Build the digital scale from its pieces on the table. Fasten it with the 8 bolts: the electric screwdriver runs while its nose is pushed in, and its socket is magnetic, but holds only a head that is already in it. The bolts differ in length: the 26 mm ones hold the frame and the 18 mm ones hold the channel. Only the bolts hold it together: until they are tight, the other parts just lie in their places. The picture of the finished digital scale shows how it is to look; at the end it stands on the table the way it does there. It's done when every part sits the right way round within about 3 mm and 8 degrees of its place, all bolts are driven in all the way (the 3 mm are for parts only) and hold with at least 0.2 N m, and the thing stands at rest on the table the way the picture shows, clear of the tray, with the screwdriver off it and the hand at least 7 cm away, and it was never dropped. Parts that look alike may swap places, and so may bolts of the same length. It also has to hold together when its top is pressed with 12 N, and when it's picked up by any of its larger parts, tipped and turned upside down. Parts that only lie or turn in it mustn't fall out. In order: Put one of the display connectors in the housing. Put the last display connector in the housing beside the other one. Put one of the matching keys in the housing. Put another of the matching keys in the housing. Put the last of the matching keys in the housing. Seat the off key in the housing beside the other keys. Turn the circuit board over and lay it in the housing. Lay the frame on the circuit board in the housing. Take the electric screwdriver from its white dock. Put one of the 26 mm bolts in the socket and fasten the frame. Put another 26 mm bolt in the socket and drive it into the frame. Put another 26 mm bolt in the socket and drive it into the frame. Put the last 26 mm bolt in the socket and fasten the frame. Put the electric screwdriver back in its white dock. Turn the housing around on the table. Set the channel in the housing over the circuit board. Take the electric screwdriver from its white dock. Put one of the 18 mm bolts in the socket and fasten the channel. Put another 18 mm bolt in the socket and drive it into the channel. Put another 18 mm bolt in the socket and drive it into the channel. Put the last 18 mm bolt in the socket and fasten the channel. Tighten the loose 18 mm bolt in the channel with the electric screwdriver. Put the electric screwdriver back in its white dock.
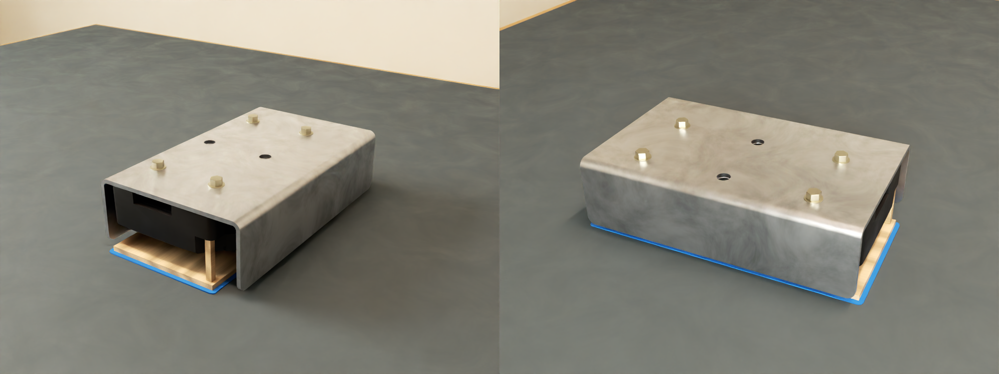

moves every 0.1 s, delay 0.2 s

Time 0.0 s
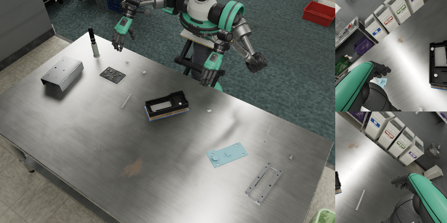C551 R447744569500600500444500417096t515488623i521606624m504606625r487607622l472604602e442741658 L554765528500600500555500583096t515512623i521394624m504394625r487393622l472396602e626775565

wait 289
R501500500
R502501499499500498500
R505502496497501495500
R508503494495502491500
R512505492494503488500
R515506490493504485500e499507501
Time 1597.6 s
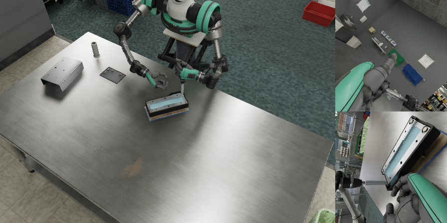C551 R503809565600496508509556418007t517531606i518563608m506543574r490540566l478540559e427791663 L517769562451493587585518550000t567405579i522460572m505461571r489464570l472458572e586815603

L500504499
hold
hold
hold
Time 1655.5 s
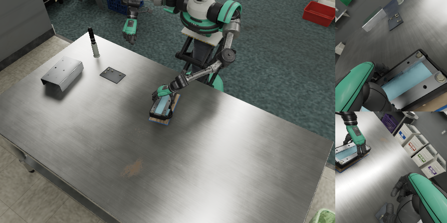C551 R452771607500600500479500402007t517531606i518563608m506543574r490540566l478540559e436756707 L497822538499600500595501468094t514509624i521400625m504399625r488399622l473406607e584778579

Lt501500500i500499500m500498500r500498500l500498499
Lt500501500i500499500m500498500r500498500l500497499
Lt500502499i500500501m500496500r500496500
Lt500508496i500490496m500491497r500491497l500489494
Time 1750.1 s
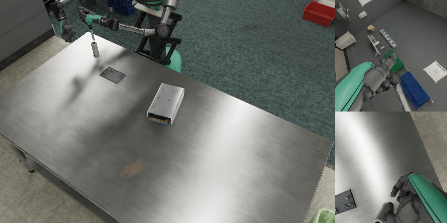C551 R349797651580553472440577476005t518533606i518562608m506544574r490540566l479539560e359764749 L370751665437481575574513566000t566405580i522452580m505455578r488458575l471456574e489800675

Lr500500496
Li500501497m500500496
hold
hold
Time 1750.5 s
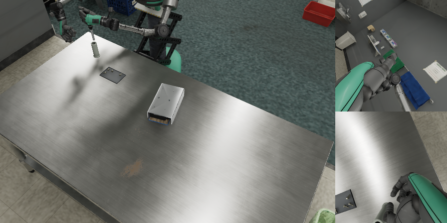C551 R349797651580553472440577476005t518533606i518562608m506544574r490540566l479539560e359764749 L370751665437481575574513566000t566405580i522452580m505455578r489459575l472457574e489800675

Lm500500496r500500496
hold
hold
hold
Lm500500496
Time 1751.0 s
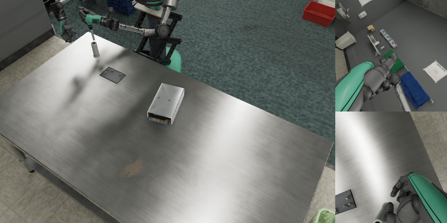C551 R349797651580553472440577476005t518533606i518562608m506544574r490540566l479539560e359764749 L370751665437481575574513566000t566405580i522453580m505456577r489459575l472457574e489800675

Li500501496
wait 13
R500499501 L501498501
R499494504499496503500 L501494501
R497487508497490507500 L503490500499501500500
R494480512494484511500 L509488497499502501500
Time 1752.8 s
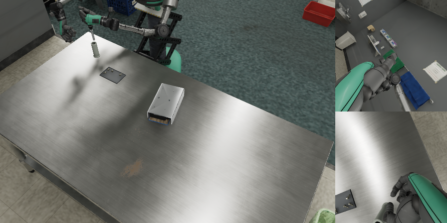C551 R348796652580555474440575474005t518533606i518562608m506544574r490540566l479539560e359764750 L371750665437481575574513566000t566405580i522453580m505456577r489459575l472457574e490799674

R491476515493480514500 L516489493500504503500e505500498
R492475516493479515500 L522491490501506505500
R493479515493478515500 L526493487501506506500m500500496
R495485513493478515500 L527494486501507506500
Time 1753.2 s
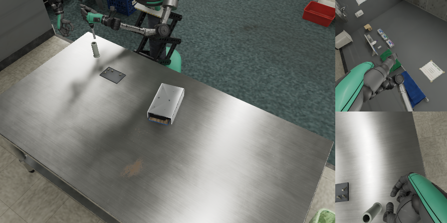C551 R345787658573568489437560450005t518533606i518562608m506544574r490540566l479539560e356760754 L377746662442478578577515561000t566405580i522453580m505456577r489459575l472457574e491799674

R496491511493478515500e494495512 L528494486500507506500
R497498509493478515500 L527495486500507506500
R499504507492478515500 L527495486501507506500
R501512505492478515500 L527494487501508506500
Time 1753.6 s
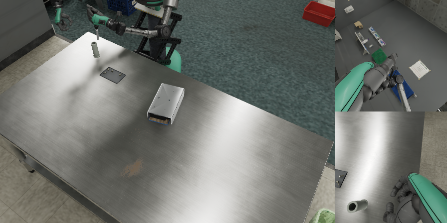C551 R342784664557582503447539425005t518533606i518562608m506544574r490540566l479539560e353758759 L389743656452472583581522554000t566405580i522453580m505456577r489459575l472457574e493801675

R502518503493478515500 L528494487501508506500
R504524501493478515500 L529494487501507506500e505497496
R505531500493479515500 L529494487501507506500
R507538499492478515500 L529493487500507506500
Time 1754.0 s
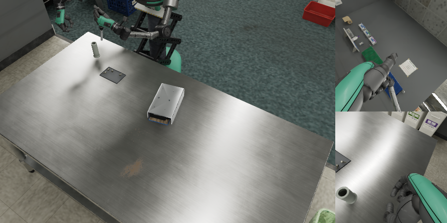C551 R342792665534594508469519407005t518533606i518562608m506544574r490540566l479539560e351763764 L402741651464466587584528546000t566405580i522453580m505456577r489459574l472457574e494801674

R509544498492478515500 L527493488500507506500
R509547497493479515500e500518510 L524494489501507506500r500500496
R507547496493481514500 L521494490501506505500
R504539498495486509500 L516495493500504504500
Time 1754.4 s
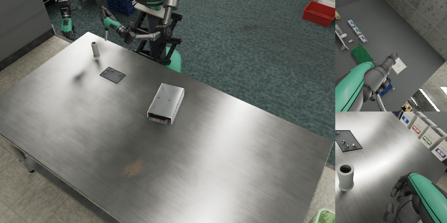C551 R344811664509599504499505400005t518533606i518562608m506544574r490540566l479539560e351772768 L415739645476462589586535538000t566405580i522453580m505456577r489459574l472457574e495799672

R503529500497493504500 L511496495500503503500m500500496
R501516501 L506498498
Ll500501498
hold
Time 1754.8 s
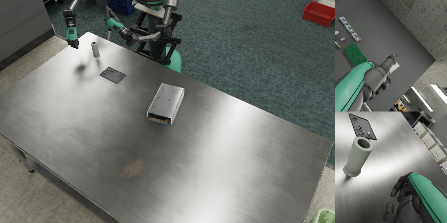C551 R345824663500600500512500401005t518533606i518562608m506544574r490540566l479539560e351777770 L420738643481461590586538535000t566405580i522453580m505456577r489460574l472457574e495798672

hold
Li500501496
L500499501499500501500
Lr500500496
Lm500500496 B501504500
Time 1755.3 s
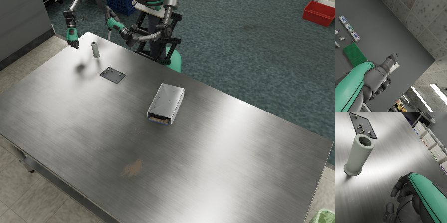C551 R345825663500600500512500401005t518533606i518562608m506544574r490540566l479539560e351777770 L420738643481461590586538534000t566405580i522454579m505457577r489460574l472458573e495798672

B503513500
B506524500
B510535500
B512544500
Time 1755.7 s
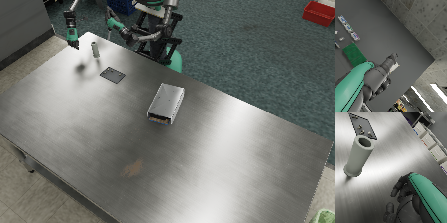C551 R347825661501600499512499401005t518533606i518562608m506544574r490540566l479539560e355777766 L422737641482461590586539534000t566405580i522454579m505457577r489460574l472458573e498798668

B514552500
B515557499
B516561499
B517562500
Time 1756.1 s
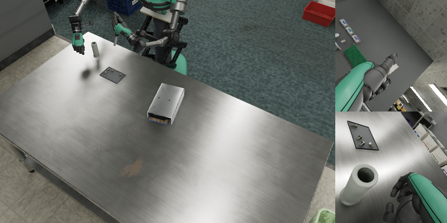C551 R361825644500600500512500401005t518533606i518562608m506544574r490540566l479539560e370777749 L436738624482461590586539534000t566405580i522454579m505457577r489460574l472458573e513798650

B517561500
B515557500
B514552500
B512544500
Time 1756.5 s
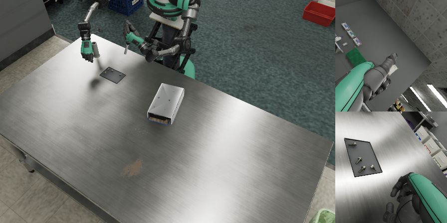C551 R380825623500600500512500401005t518533606i518562608m506544574r490540566l479539560e389777728 L455738603482461590586539534000t566405580i522454579m505457577r489460574l472458573e531798630

Lr500500496 B509534499
R499500502500500500500 B506524500
B503513500
hold
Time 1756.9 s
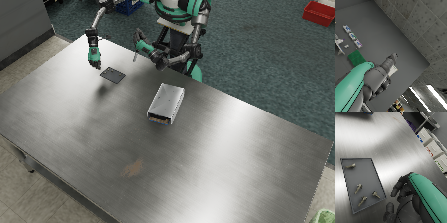C551 R392824610500600500512500401005t518533606i518562608m506544574r490540566l479539560e399777716 L467738589482461590586539534000t566405580i522454579m505457577r489460574l472458573e542798618

hold
hold
hold
hold
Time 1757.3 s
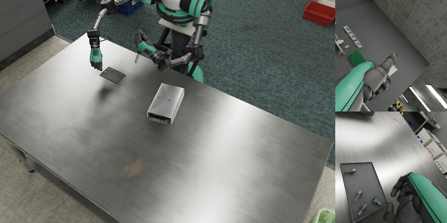C551 R393824609500600500512500401005t518533606i518562608m506544574r490540566l479539560e400777716 L468738589482461590586539534000t566405580i522454579m505457577r489460574l472458573e543798617

hold
hold
hold
hold
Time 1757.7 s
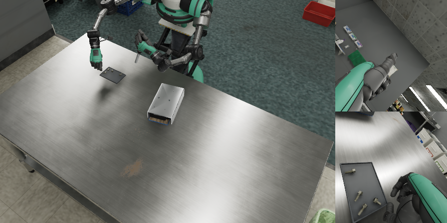C551 R393825609500600500512500401005t518533606i518562608m506544574r490540566l479539560e400777716 L468738588482461590586539534000t566405580i522454579m505457577r489460574l472458573e543798617

hold
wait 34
R501501500
R503507501
R505514501499499500500
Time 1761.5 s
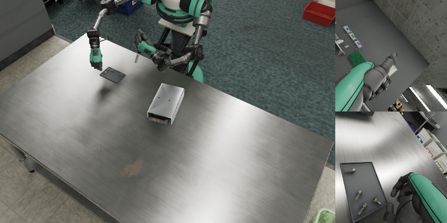C551 R393825609500600500512500401005t518533606i518562608m506544574r490540566l479539560e400777716 L468738589482461590586539534000t566405580i522454579m505457577r489460574l472458573e543798617

R506518501498499500500
R506520501
R503518500
R501513500
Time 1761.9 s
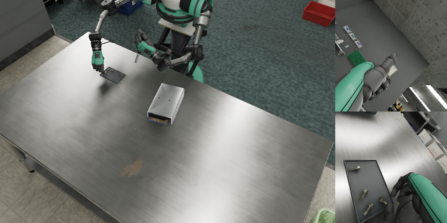C551 R396832609500600498513498401005t518533606i518562608m506544574r490540566l479539560e401781717 L468738589482461590586539534000t566405580i522454579m505457577r489460574l472458573e543798617

R501506500
hold
R500500501
hold
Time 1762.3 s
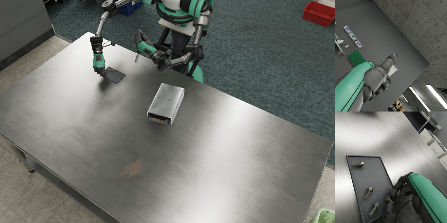C551 R396836609500600498513498401005t518533606i518562608m506544574r490540566l479539560e401782716 L468738589482461590586539534000t566405580i522454579m505457577r489460574l472458573e543798617

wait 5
R500500500
R499501500
R499502500
R499503501
R500499500t499499500
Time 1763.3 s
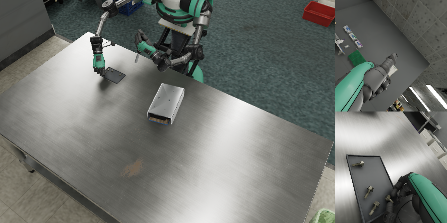C551 R396836609500600498513498401005t518533606i518562608m506544574r490540566l479539560e402782716 L468738589482461590586539534000t566405580i522454579m505457577r489460574l472458573e543798617

R500499500t499499501
hold
hold
hold
hold
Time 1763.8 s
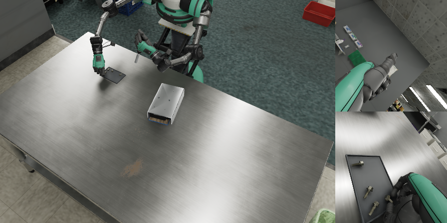C551 R396836609500600498513498401005t517532606i518562608m506544574r490540566l479539560e402782716 L468738589482461590586539534000t566405580i522454579m505457577r489460574l472458573e543798617

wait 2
R500501501t501501500i500499500
R500503501t501504499i500497499m500500499r500500499l500500499
R500504501t501508497i501493497m500500497r500500497l501500497
R500505500t501512494i502489494m500500497
R501505500t501512494i502489494m500500497r500500497l501501497
Rt501508497i501492497m500500497r500500497l501500497
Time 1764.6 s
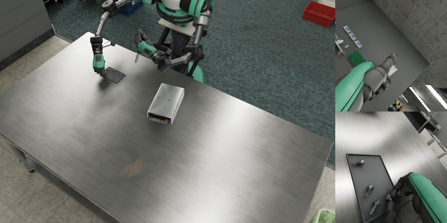C551 R395837609500600498513498401000t518538604i519557606m506544571r490540564l479539557e402783716 L468738589482461590586539534000t566405580i522454579m505457577r489460574l472458573e543798617

Rt501505498i501494498m500500497r500500497l500500498
Rt501506497i501493496m500500497r500500497l500500498
R500502500t501510495i502490494m500500497r500500497l500500498
Rm500500497l500501498
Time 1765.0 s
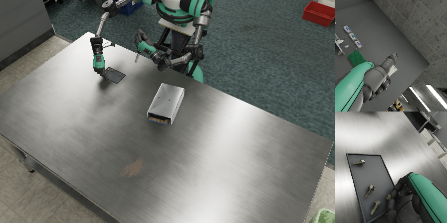C551 R396837609500600498513498401000t518540603i519555606m506544568r491540560l479539554e402783716 L468738589482461590586539534000t566405580i522454579m505457577r489460574l472458573e543798617

Rt502512494i503488493m500500497r499501498l500501498
Rt502512494i502487493
Ri502487493m500501498l500501499
Rr500501499
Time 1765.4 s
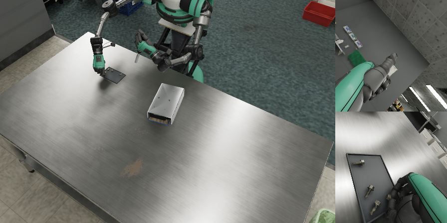C551 R396837609500600498513498401000t518541603i519555606m506544564r490540558l479540552e402783716 L468738589482461590586539534000t566405580i522454579m505457577r489460574l472458573e543798617

Rl500501499
R500502501r500501499
Ri502487492r500502499
hold
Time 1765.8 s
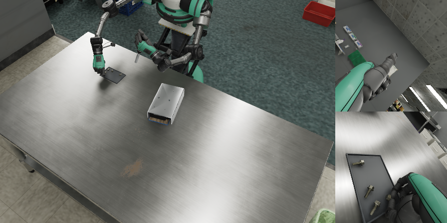C551 R396837609500600498513498401000t518541604i519555606m506545563r490542556l478541551e402783716 L468738589482461590586539534000t566405580i522454579m505457577r489460574l472458573e543798617

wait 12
Rt503512494
hold
hold
hold
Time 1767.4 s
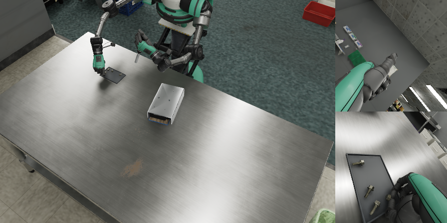C551 R396837609500600498513498401000t518541604i520555606m506545563r490543556l478542551e402783716 L468738589482461590586539534000t566405580i522454579m505457577r489460574l472458573e543798617

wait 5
Ri502487491
hold
hold
hold
hold
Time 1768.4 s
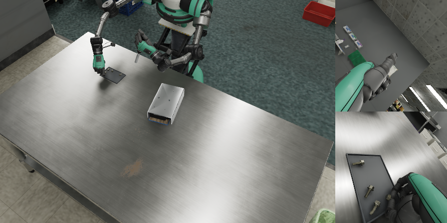C551 R396837609500600498513498401000t518541604i519555606m506545563r490543556l478542551e402783716 L468738589482461590586539534000t566405580i522454579m505457577r489460574l472458573e543798617

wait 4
R500499501
R501490501
R503482499500500499500
R507476497502502495500t503513494i503486491
R514476493504505491500
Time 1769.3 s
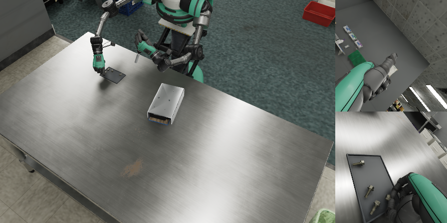C551 R396835609500600498513498401000t518541604i519555606m506545563r490543556l478542551e401782717 L468738588482461590586539534000t566405580i522454579m505457577r489460574l472458573e543798617

R523479488507509485500
R530482485510511479500
R531483484510512477500
R531483485509512477500
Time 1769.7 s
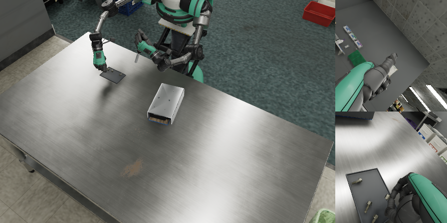C551 R404826606518598506503505400000t519541605i519555607m506545563r490543556l478542551e403779709 L468738589482461590586539534000t566405580i522454579m505457577r489460574l472458573e543798617

R531484487508512477500
R531484487507512476500e508499485
R532485487506512476500
R532485487504512476500
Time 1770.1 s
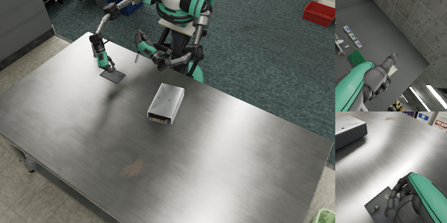C551 R419818599553584512489521403000t519541605i519555607m506545563r490543556l478542551e408779700 L468738589482461590586539534000t566405580i522454579m505457577r489460574l472458573e543798617

R533485487503512476500t501513493i503486490
R534485488502512475500
R534486489500513475500
R533487489500513476500
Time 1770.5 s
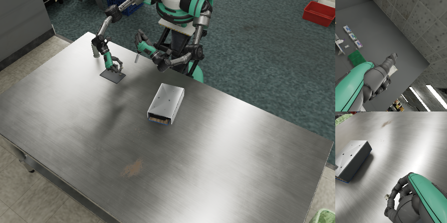C551 R435810593581558505482533407000t519541605i519555607m506545563r490543556l478542551e411783698 L468738588482461590586539534000t566405580i522454579m505457577r489460574l472458573e543798617

R533484487499512476500e506516504
R530481488499510480500
R521480492499505488500
R512483496499502495500
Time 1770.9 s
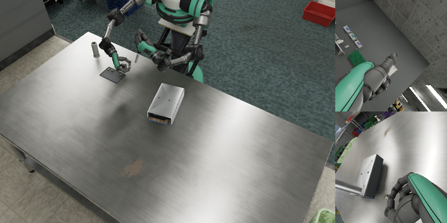C551 R450803587596526488478540411000t519541605i519555607m506545563r490543556l478542551e413790700 L468738589482461590586539534000t566405580i522454579m505457577r489460574l472458573e543798617

R505490499500501499500
Ri503485489
hold
hold
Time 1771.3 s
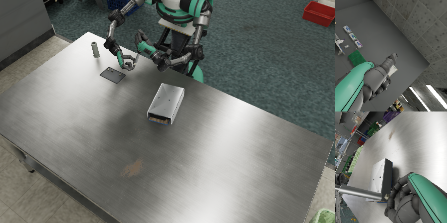C551 R455797586597519485478542412000t519541605i519555607m506545563r490543556l478542551e413790700 L468738589482461590586539534000t566405580i522454579m505457577r489460574l472458573e543798617

hold
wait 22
Rt500512492
hold
hold
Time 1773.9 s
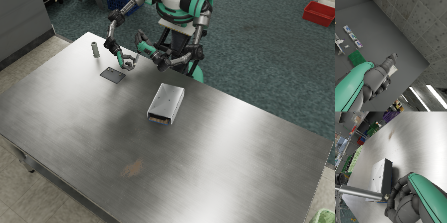C551 R455797586597519485478542412000t519541605i519555607m506545563r490543556l478542551e413790700 L468738589482461590586539534000t566405580i522454579m505457577r489460574l472458573e543798617

Rt501512493
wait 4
R500498500499499501500
R501496500498498502500
R502494500498497503500
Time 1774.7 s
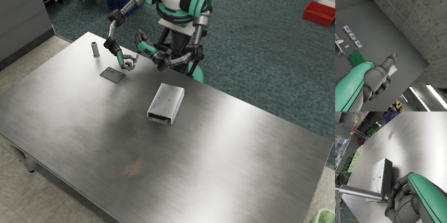C551 R455797586597519485478542412000t519541605i519555607m506545563r490543556l478542551e413790699 L468738589482461590586539534000t566405580i522454579m505457577r489460574l472458573e543798617

R501494500
R501495500
R501497500
R501497500
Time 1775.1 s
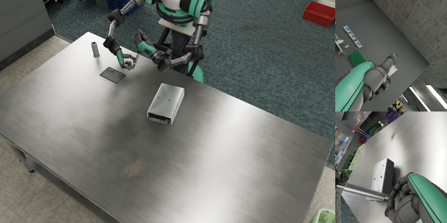C551 R455795586597522488480539410000t519541605i519555607m506545563r490543556l478542551e413789698 L468738588482461590586539534000t566405580i522454579m505457577r489460574l472458573e543798617

hold
R501498502
R501497503
R500497503499500500500
